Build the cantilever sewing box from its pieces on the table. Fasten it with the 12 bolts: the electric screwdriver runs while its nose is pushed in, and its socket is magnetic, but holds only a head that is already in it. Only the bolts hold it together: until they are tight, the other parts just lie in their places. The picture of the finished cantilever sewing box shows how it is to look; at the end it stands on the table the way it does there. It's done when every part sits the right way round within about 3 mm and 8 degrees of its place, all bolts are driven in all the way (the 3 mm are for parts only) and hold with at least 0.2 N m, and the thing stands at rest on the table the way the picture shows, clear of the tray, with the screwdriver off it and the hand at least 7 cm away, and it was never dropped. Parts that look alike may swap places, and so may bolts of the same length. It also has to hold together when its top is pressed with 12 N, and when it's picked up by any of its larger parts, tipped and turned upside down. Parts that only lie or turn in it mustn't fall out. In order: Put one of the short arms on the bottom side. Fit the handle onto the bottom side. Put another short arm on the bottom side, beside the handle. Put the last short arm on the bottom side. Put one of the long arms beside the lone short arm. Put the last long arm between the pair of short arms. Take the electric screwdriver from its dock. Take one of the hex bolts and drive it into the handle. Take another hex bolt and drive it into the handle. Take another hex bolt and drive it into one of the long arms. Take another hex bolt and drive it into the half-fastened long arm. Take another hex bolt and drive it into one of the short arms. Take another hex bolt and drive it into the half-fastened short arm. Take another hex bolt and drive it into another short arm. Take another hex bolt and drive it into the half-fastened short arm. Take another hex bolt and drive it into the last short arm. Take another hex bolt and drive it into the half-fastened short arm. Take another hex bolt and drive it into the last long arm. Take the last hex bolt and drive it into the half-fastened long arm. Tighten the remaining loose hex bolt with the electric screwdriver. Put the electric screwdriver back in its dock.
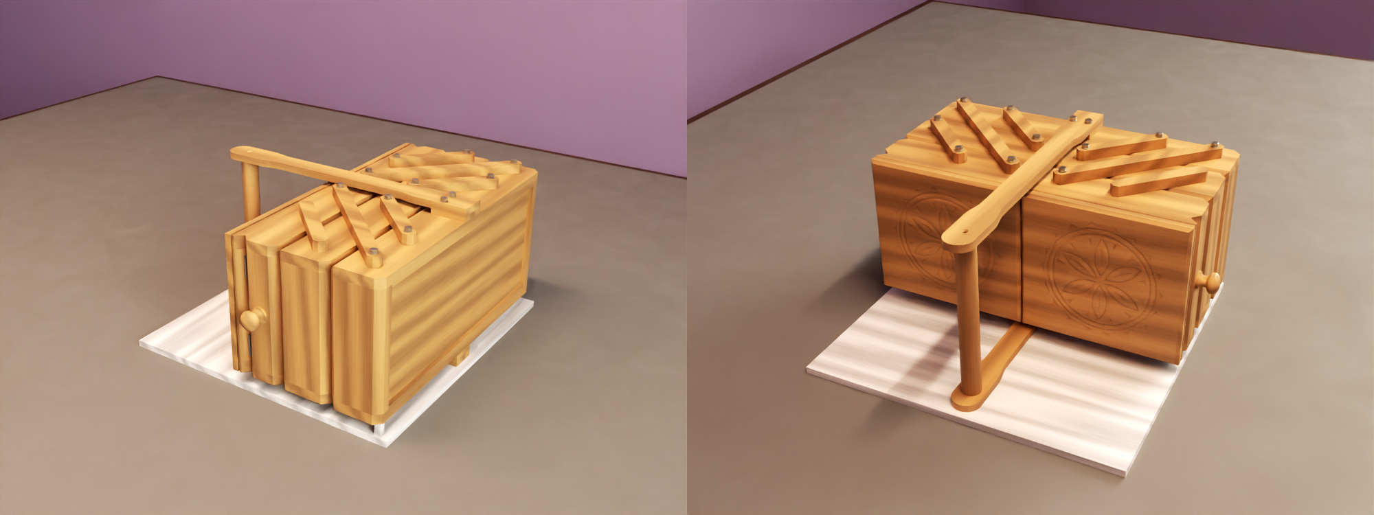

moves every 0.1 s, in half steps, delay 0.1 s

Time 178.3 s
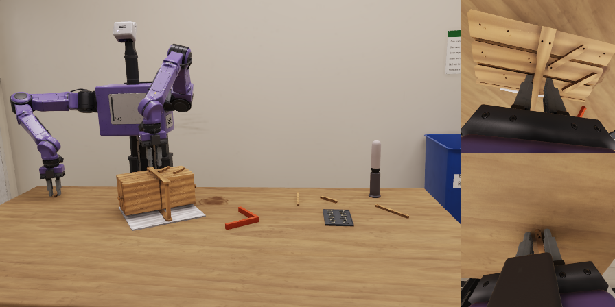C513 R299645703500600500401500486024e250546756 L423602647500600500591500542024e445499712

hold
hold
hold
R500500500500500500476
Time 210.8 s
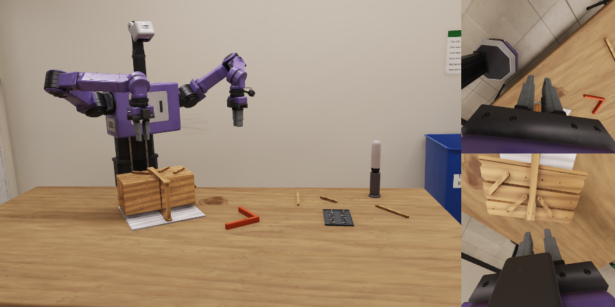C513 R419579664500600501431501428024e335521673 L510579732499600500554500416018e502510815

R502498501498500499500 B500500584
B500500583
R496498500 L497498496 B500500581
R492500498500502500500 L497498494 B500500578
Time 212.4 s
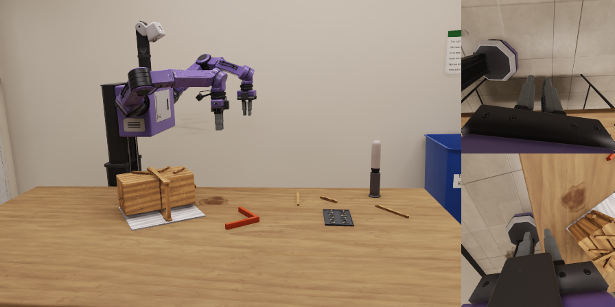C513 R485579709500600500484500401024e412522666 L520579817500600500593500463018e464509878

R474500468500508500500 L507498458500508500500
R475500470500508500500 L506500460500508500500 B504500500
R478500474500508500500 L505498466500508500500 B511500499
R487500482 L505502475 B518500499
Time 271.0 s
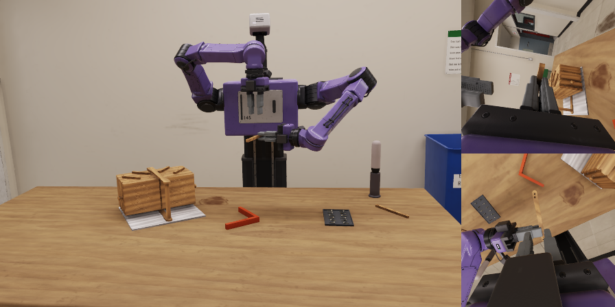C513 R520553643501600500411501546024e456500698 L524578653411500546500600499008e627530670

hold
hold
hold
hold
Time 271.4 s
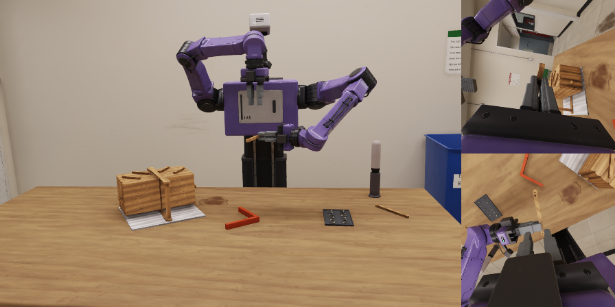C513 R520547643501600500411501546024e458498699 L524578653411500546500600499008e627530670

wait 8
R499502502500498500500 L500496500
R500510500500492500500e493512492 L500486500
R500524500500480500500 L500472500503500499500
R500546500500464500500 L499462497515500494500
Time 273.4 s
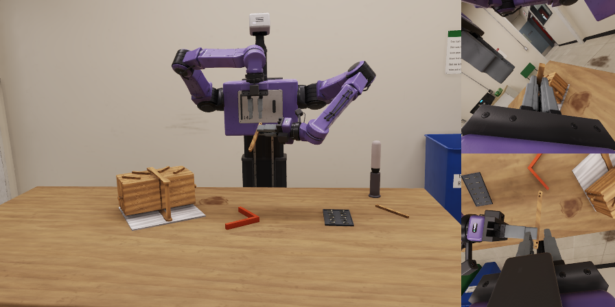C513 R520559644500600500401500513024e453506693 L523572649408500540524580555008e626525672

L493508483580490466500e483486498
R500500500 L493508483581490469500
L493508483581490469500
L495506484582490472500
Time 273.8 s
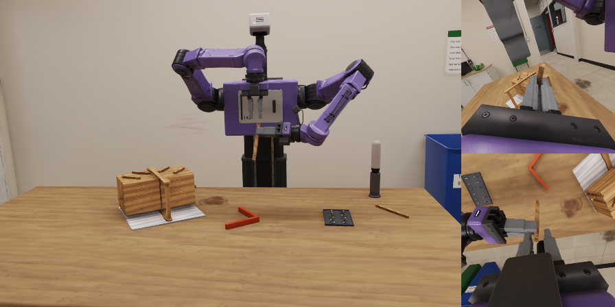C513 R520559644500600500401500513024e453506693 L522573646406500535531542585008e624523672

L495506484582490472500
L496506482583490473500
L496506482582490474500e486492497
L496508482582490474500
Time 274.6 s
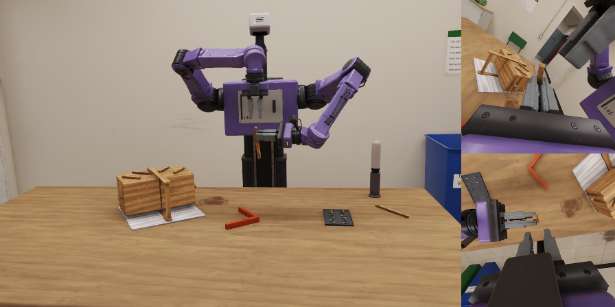C513 R520559644500600500401500513024e453506693 L520575640403500524520444581008e621521671

L495506484586492481500
L495506484585492483500e488496498
L495506484585490483500
R500508500 L495506484584490484500
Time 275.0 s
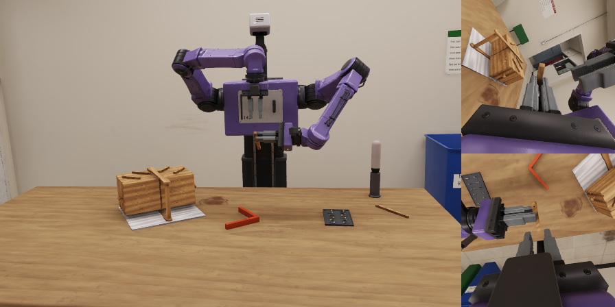C513 R521559644500600500401500513024e453506693 L520576638402500520511415551008e620521671

R499518502 L495506484583490486500
R499538502 L496504486570492488500
R499550502 L497504489555494491500
R500550500 L498502492532496495500
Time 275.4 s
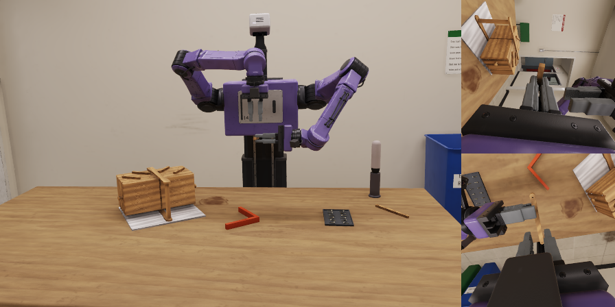C513 R520564644500600500401500513024e452508693 L519577635401500514501400508008e619521670

R502540501e492518489
R502524501
hold
hold
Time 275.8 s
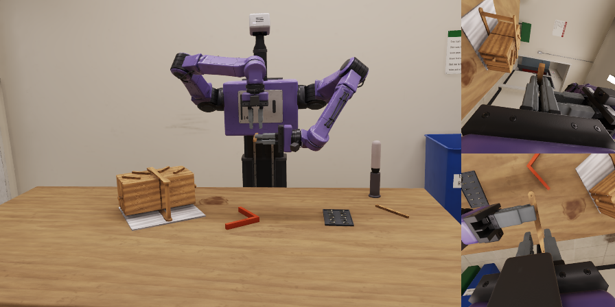C513 R521569644500600500401500513024e451510691 L519577634401500513500400501008e618521670

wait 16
R498506499
R499516497500498500500
R497528496
R497538496
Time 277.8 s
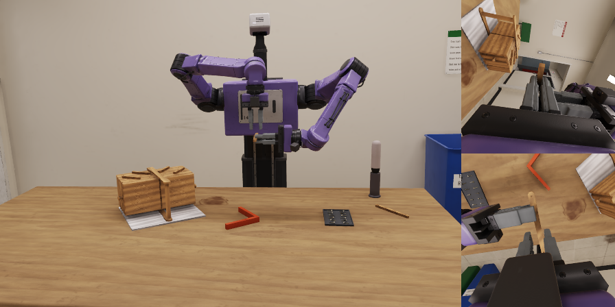C513 R520571644500600500401500512024e451511691 L519577634401500513500400501008e618521670

R497540496499500502500
R498532499
R500522500
hold
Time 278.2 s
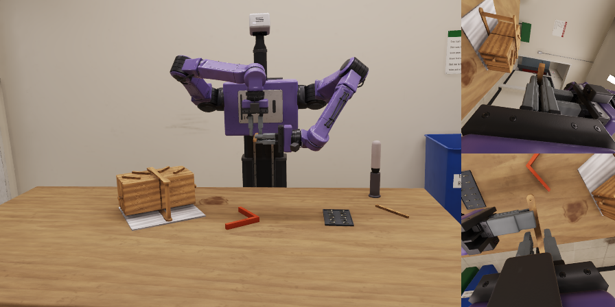C513 R520576643500600500401500512024e451512690 L519577634401500513500400501008e618521670

R500504500
hold
R500500500500500500476
hold
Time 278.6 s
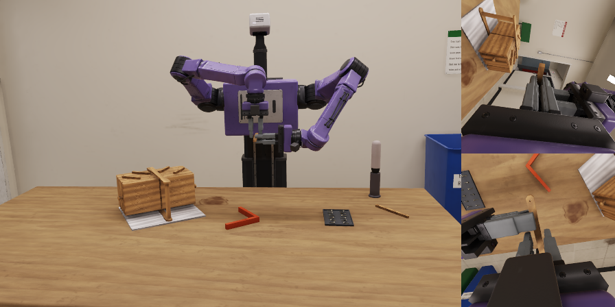C513 R520577643500600500401500512024e451513690 L519577634401500513500400501008e618521670

hold
hold
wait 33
L499500502502500501515
L499500502502500501513
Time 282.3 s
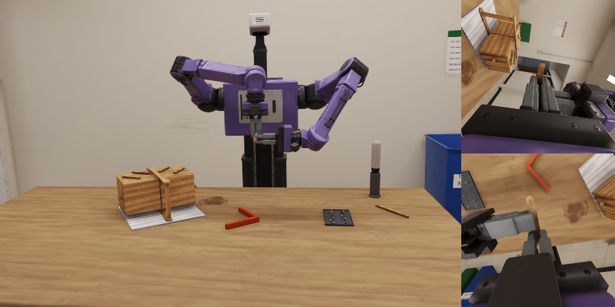C513 R520577643499600500401500512010e451512690 L519577634401500513500400501008e619521670

hold
hold
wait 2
L504500500
L515500497
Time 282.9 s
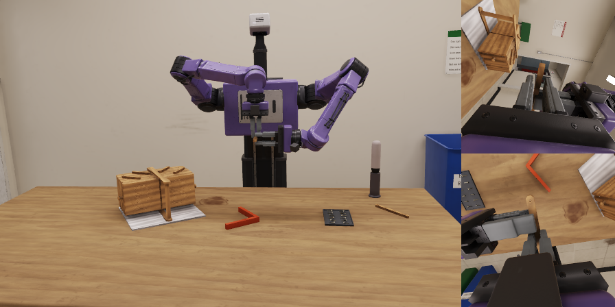C513 R520577643500600500401500512010e451513690 L519577635401499513501400500021e619521670

L531502497498502499503
L557506495492508498500e518496510
R495500502 L580514496484518496500
R479506505e477508504 L598528496469530494500
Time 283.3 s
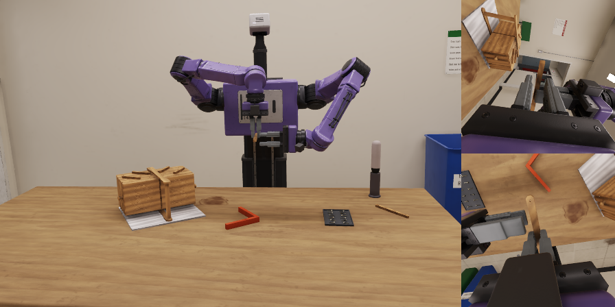C513 R520577643500600500401500512010e451513690 L526578634401501517500400504024e621521671

R457512508500504500500 L607540500456542492500
R426522514500506500500 L613552502447552489500
R398530519500508500500e412516536 L613558505442558489500
R379536525500510500500 L616560504440560488500
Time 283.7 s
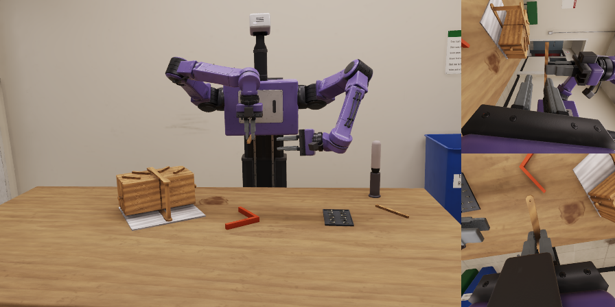C513 R513579644500600499401500514010e446513691 L542584634407510536499403526024e623523671

R373538528501512498500e395530554 L616562504440560488500
R371538527501512498500 L618562501440560488500
R369536526502510501500 L619562499440560490500
R369536526502510501500e410538572 L621562496440560490500
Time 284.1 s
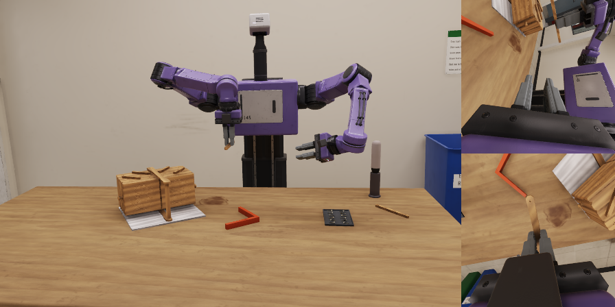C513 R490586649501600499402501521010e425519702 L562595634426534558508419558024e621528669

R369536526502510501500 L620560493440560488500
R368538528500512500500 L620560493440560488500
R366538529500512500500e426550585 L619558490440560488500
R368538528499512502500 L620558488440560488500
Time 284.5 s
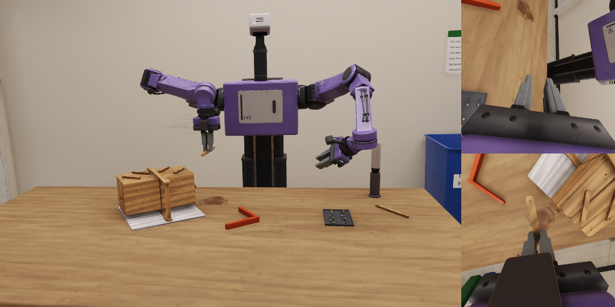C513 R471591652501600499403501526010e415524711 L579603634445555563523438575024e620528668

R368538528501510503500 L621558487440560488500
R369540526501510503500e453558586 L621560484440560490500
R375540525502510501500 L620560481440560490500
R388546521500510500500 L620558481438560489500
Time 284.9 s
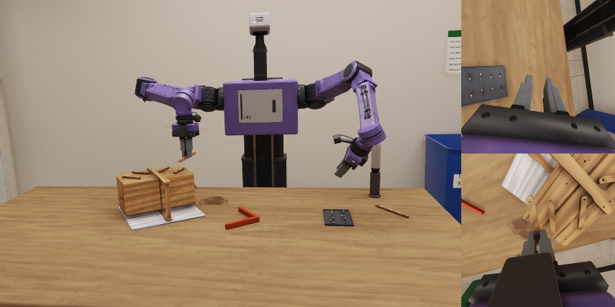C513 R448599657501600499405501532010e404535729 L601614631471580553548464580024e624524671

R412546515500508500500 L616556479438560489500
R444544510 L617554478438560489500
R472534505 L615552477439560487500
L614550476440558488500e564488553
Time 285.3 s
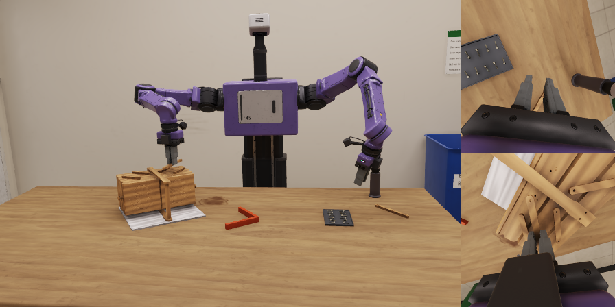C513 R437605659501600499406502535010e401540735 L617622628488594533568484571024e629521676

R497510501 L607546476442556489500
L586538481452546492500
L561528485464534494500
L533516490480520496500
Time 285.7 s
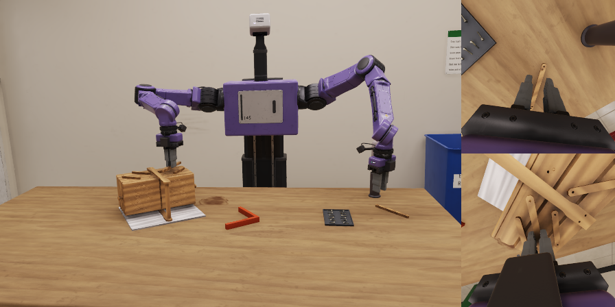C513 R436607659501600499407501536010e401540735 L634630625499600504587499550024e641520685

hold
hold
L502502501498502499500
hold
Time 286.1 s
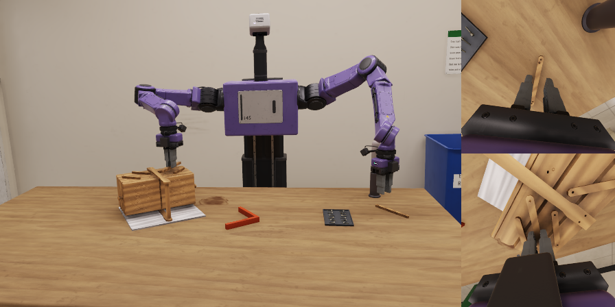C513 R436607659501600499407501536010e401540735 L636631624500600500589500546024e642520686

L500500500
hold
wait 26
R497502501502500501500
R497504501
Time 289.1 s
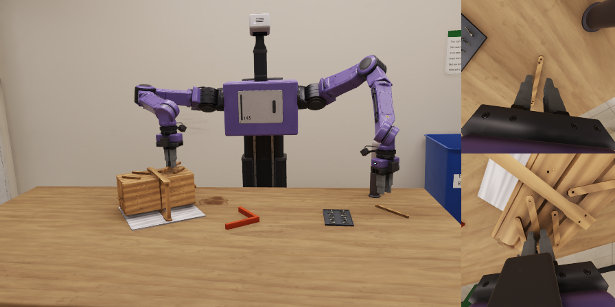C513 R436607659501600499407501536010e401540735 L636631624500600500589500546024e642520686

R497510501
R500512500
R500514500
R500514500
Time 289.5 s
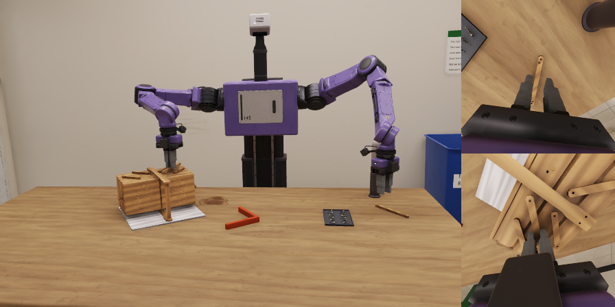C513 R436608659501600500407501536010e401540735 L636631624500600500589500546024e642520686

R500514500
R500512500
R500508500
hold
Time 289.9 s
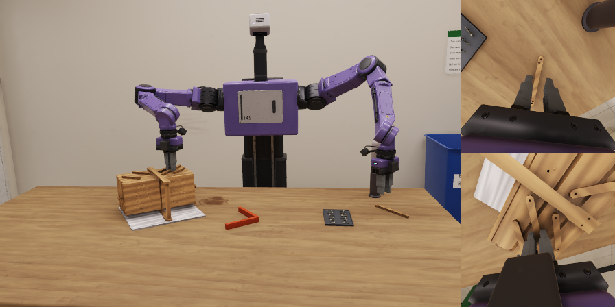C513 R436610659501600500407501536010e401541734 L636631624500600500589500546024e642520686

hold
hold
hold
hold
hold
hold
hold
L500500500
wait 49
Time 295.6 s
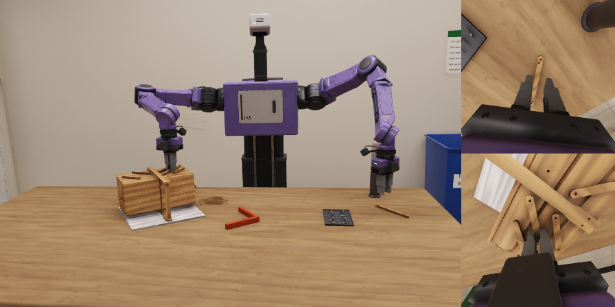C513 R436610659500600499407501536010e401541735 L636631624500600500589500546024e642520686

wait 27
R500504500503500499515
R500504500503500499507 L500510500
L501524498
L503546499
R499498502 L504562497
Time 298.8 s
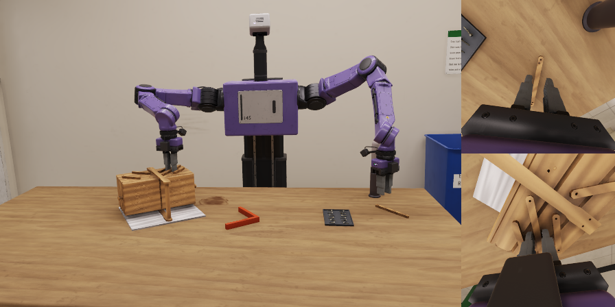C513 R436611659501600500407500536017e401541734 L636632624500600500589500546024e642520686

R500488500 L503566499
R502474501 L500558500
R502462501 L500542500
R499456502 L499528502
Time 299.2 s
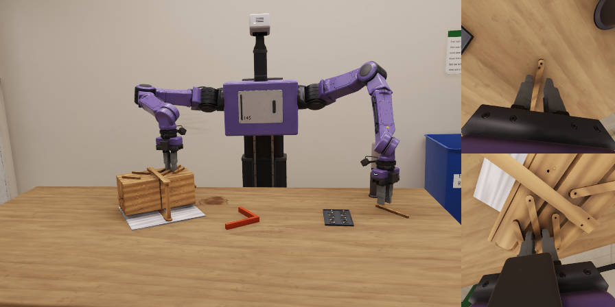C513 R436609659501600501407500536017e401540734 L637642624500600500589500546024e640526682

R499466502 L500516500e505514498
hold
R500492500
hold
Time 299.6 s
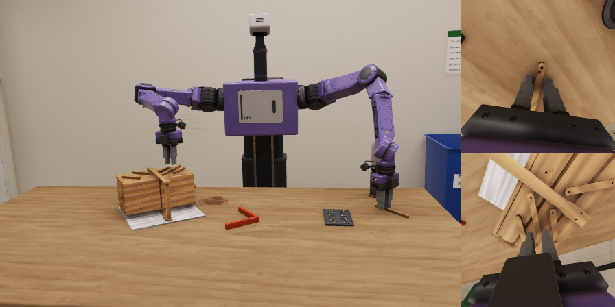C513 R436604659501600501407501536017e401539735 L637645624500600500589500546024e641529681

hold
L499500502500500500476
hold
hold
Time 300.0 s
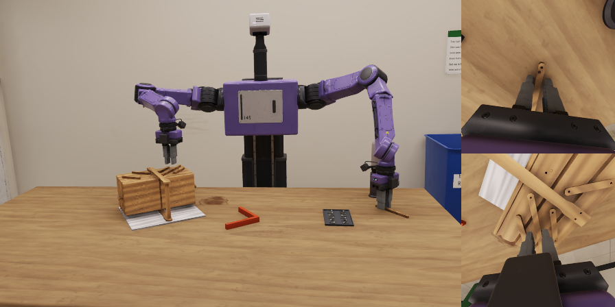C513 R436603659501600501407500536017e401539735 L637646624501600500589500546011e641529681

hold
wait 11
R503498499498500499506 L500498500
R515496497496498491500 L500488500
R536490492494496478500 L496472500499500502500
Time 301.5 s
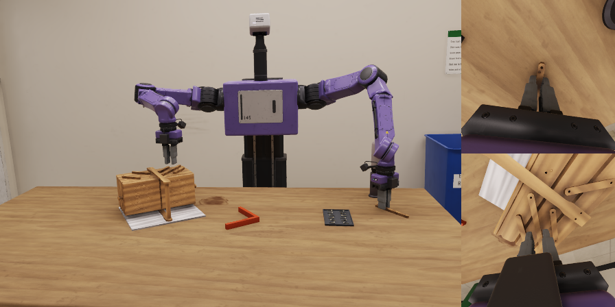C513 R436603659501600500407501536023e401539735 L637645624501600500589500546011e641529681

R567482486489494458500 L479452505498502508500
R596472479485492439500 L458436511498506517500
R614464476480492428500 L423430520495510529500
R622458473479492422500 L394432526494512540500
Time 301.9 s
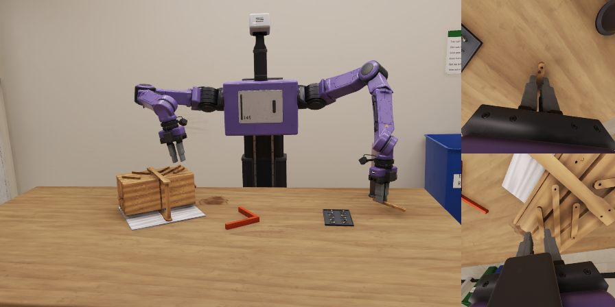C513 R447601657524597495408524532023e401540737 L633638625495600498589505545011e642525684

R624454474478492420500e496524507 L374434529492514548500e552504563
R624452474479492418500 L365436531492516553500
R624450474478490415500 L360434531492516553500
R622448473478490415500 L362432532492518553500e546538550
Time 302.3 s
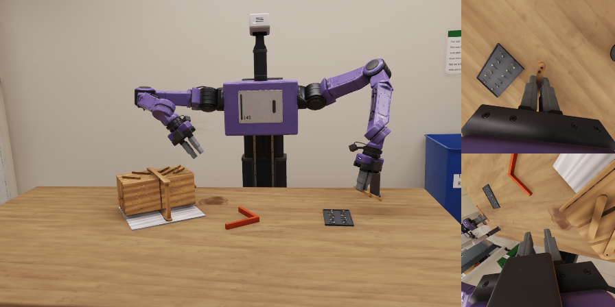C513 R467594653563577488426564522023e400543737 L613628629470595495588529537011e650523694

R619448474477492417500 L362430532492516553500
R615446474477494417500 L362430532491516554500
R614448476479494418500 L364428532491516554500
R607450476480494420500 L365428533491516554500
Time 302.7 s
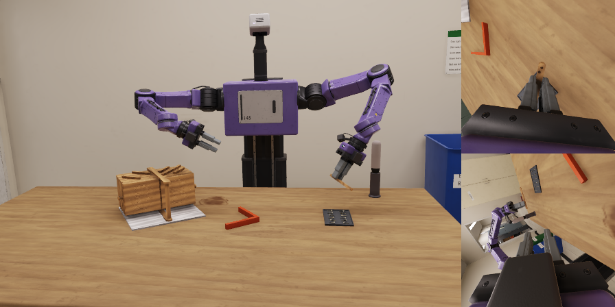C513 R489584649593534486467594508023e402547731 L588615635442581495577558526011e657530701

R588456480482496433500 L365428533493516555500
R565466485488498448500 L366428536491516554500
R539478492492498468500 L368428537491516554500
R518490496496500482500 L369428535491516554500
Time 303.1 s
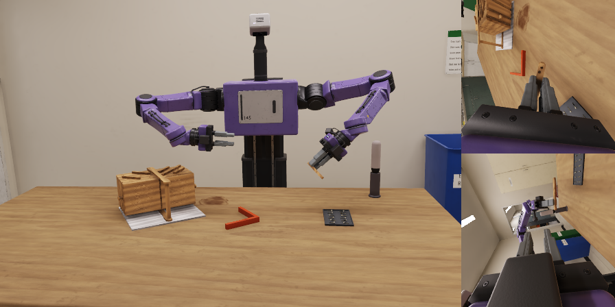C513 R501578646599503487497600500023e404552722 L567604640421561498560579516011e658536701

R507496499 L371426536491516554500
L372426535491516554500
L373426536491514554500
R503498499 L373426536491514554500
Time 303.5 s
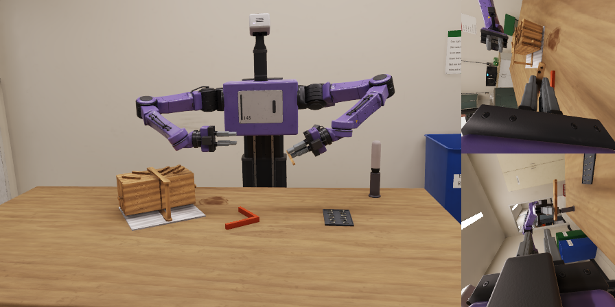C513 R502578646599499487501600499023e405553722 L546593646407536504536593508011e655540695

R510498499 L373426536491514554500
R520500497 L379428534492514553500
R535500494 L399440527494512545500
R548500492 L425454520495508534500
